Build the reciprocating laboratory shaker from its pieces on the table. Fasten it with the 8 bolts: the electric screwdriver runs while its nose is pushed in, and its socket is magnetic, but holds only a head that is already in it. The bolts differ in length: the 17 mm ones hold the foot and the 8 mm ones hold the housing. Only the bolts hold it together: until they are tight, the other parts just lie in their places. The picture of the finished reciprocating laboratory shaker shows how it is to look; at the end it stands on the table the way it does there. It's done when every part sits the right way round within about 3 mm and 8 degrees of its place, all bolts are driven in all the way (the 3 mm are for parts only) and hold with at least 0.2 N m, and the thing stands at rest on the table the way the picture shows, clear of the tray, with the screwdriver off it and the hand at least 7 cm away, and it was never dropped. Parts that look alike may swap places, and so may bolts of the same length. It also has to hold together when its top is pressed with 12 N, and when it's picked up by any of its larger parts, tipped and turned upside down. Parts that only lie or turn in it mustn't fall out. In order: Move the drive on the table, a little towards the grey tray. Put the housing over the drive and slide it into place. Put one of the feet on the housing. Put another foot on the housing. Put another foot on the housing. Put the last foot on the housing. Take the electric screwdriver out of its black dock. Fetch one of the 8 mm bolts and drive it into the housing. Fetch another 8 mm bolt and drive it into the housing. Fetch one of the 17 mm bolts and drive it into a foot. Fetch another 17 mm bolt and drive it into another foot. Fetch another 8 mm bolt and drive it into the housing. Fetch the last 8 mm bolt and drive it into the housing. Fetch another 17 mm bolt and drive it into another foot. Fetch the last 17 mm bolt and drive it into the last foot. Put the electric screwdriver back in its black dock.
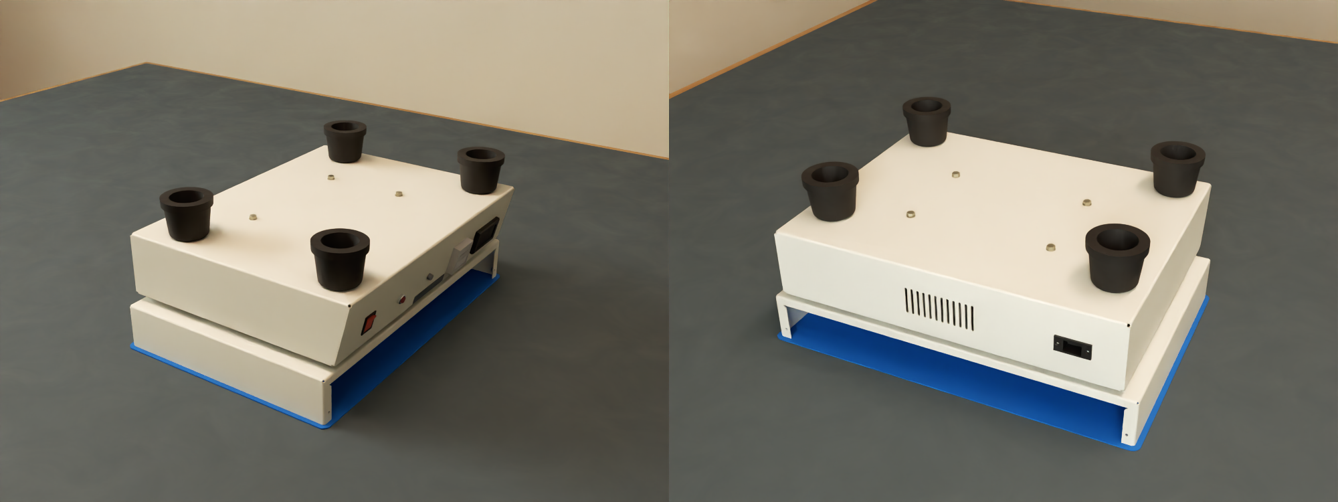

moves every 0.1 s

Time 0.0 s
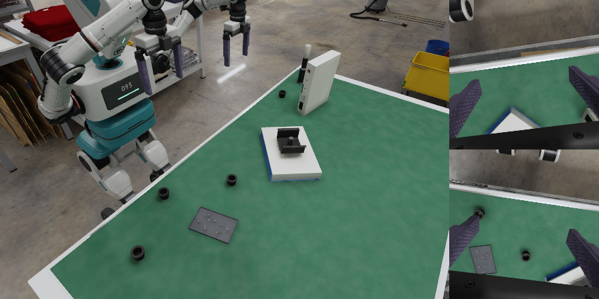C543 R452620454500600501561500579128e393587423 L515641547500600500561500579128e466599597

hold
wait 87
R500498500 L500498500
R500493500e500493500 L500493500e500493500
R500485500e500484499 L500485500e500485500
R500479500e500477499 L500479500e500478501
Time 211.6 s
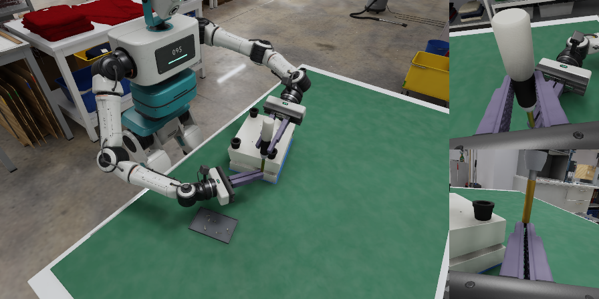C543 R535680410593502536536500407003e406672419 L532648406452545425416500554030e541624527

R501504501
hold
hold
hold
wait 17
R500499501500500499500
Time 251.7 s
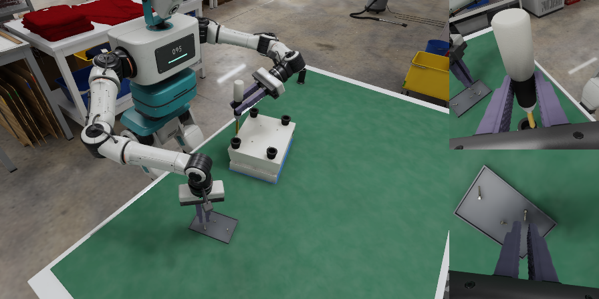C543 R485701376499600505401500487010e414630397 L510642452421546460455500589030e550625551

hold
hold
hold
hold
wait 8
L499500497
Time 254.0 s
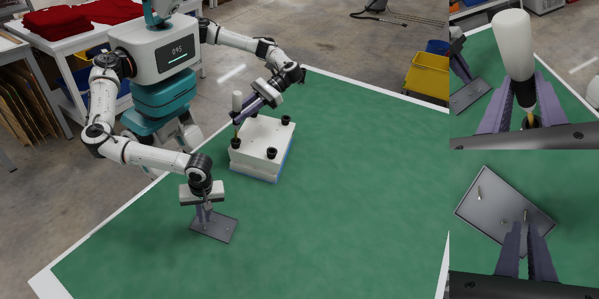C543 R485701377499600505401500486010e414630397 L509650448421546460455499589030e549629548

L500501501
hold
hold
hold
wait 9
L500500500
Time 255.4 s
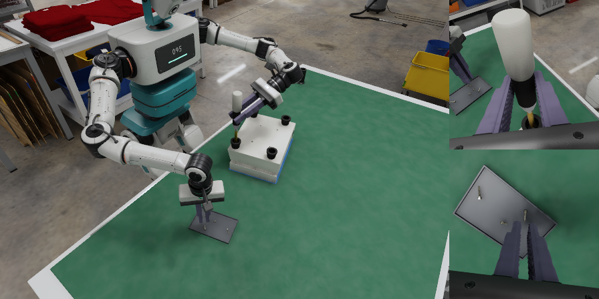C543 R485701377499600505401500486010e414630397 L509650448421546460455500589030e549629548

L499501501
L499503501
L499504501
L500504501
L500503501
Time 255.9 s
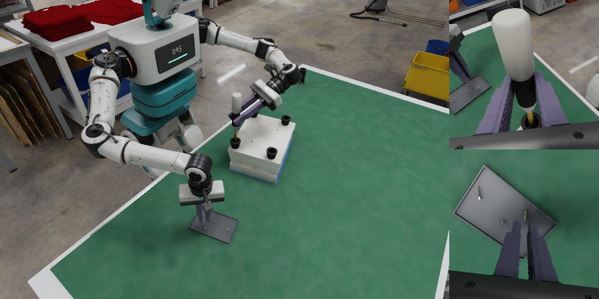C543 R485701377499600505401500486010e414630397 L509652449421546460455500589030e548630549

L500502501
hold
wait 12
L500500499
L501498499
L501499499
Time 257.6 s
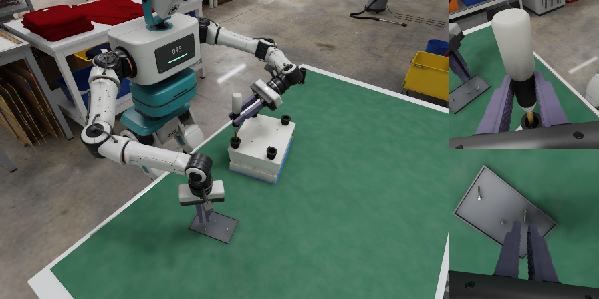C543 R485701377499600505401500486010e414630397 L509652448421546460455499589030e548630549

L500500499
L500500499
L501500498
L500500499
L498500500
L498500502
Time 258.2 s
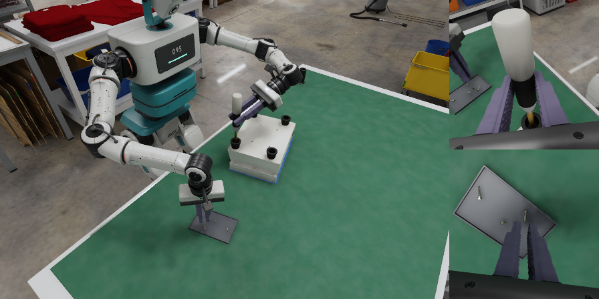C543 R485701377499600505401500486010e414630397 L509652448421546460455499589030e548630548

L500500503
L502500502
L503500500
L501500498
L500500497
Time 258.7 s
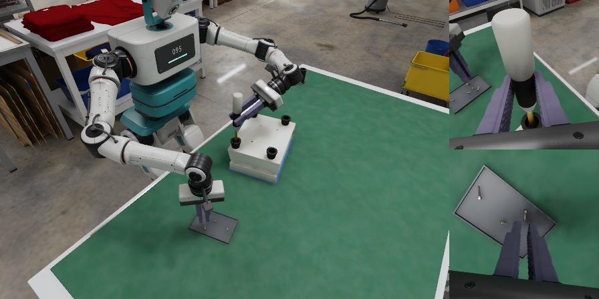C543 R485701377499600505401500486010e414630397 L509652448420545460455499589030e548630548

L499501499
L499501501
hold
hold
hold
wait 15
